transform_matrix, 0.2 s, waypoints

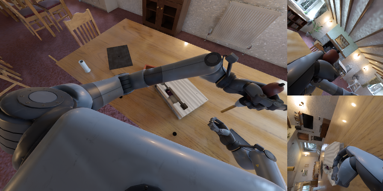R 363 -282 94, 15 96 22, 87 -2 -50, 0, tips 18 39 107, 24 51 109, 6 44 68, -13 41 60. L 317 -289 379, -91 -41 1, -41 91 0, 0, tips 38 -58 105, 24 -37 70, 6 -36 70, -12 -32 65. Base. Head 21 62. Camera 110 22 648, 44 17 -88, 36 -93 0
right matrix: 0.474 0.868 0.151 0.363 -0.267 -0.021 0.963 -0.282 0.839 -0.497 0.222 0.094; gripper: 0.000; thumb: 0.018 0.039 0.107; index: 0.024 0.051 0.109; middle: 0.006 0.044 0.068; ring: -0.013 0.041 0.060
left matrix: 0.010 -0.412 -0.911 0.317 0.008 0.911 -0.412 -0.289 1.000 -0.003 0.013 0.379; gripper: 0.000; thumb: 0.038 -0.058 0.105; index: 0.024 -0.037 0.070; middle: 0.006 -0.036 0.070; ring: -0.012 -0.032 0.065
base: 0.000 0.000 0.000
head: 0.366 1.086

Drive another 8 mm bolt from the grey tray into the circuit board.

right matrix: 0.436 0.865 0.249 0.363 -0.364 -0.083 0.928 -0.276 0.823 -0.495 0.278 0.096; gripper: 0.001; thumb: 0.019 0.042 0.106; index: 0.024 0.049 0.107
left matrix: 0.009 -0.421 -0.907 0.307 0.009 0.907 -0.421 -0.308 1.000 -0.004 0.011 0.385; thumb: 0.037 -0.062 0.103; index: 0.025 -0.044 0.056; middle: 0.008 -0.044 0.059; ring: -0.012 -0.042 0.055
base: 0.000 0.000 0.001
